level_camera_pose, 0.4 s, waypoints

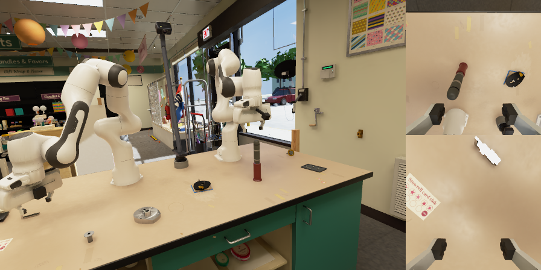R -678 367 736, -10 99 8, 40 -4 92, 75. L 232 171 982, 0 100 0, -92 0 -40, 80. Camera 1227, -1 18 98, 100 7 0
R330592434490599508540496592075 L558543496500600500408500460080

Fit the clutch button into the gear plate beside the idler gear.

R311593445493599510575498566075
